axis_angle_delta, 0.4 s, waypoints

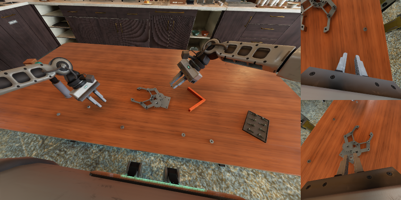R 501 -54 899, -18 59 -79, 85 50 17, 16. L 379 298 843, -7 -42 -90, -95 32 -8, 24. Base. Head 8 52. Camera 114 10 1250, 61 8 -79, 14 -99 0

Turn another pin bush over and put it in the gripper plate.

right position: -0.7 6.8 -3.9; rotation: -0.83 -0.39 0.39 26.7; gripper: 0.0
left position: 1.0 9.9 -1.4; rotation: 0.96 -0.20 -0.21 22.1
base: 0.0 0.0 0.0
head: 0.0 -0.1
